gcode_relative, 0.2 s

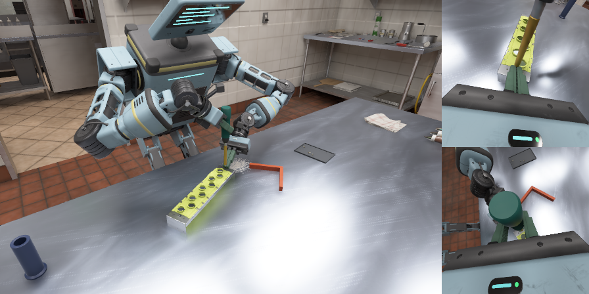R 502 -42 214, 2 72 -69, 100 -2 0, 29. L 496 -35 56, 45 -77 -45, -87 -50 0, 1. Base. Camera 1145 -542 601, -70 52 -49, 60 80 0

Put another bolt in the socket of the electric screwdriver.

T1 G91 G1 X0.0 Y0.1 Z0.3 A0.1 B0.0 C-2.5 S0.0
T2 G91 G1 X0.0 Y0.0 Z0.0 A0.0 B0.0 C0.0 S0.0
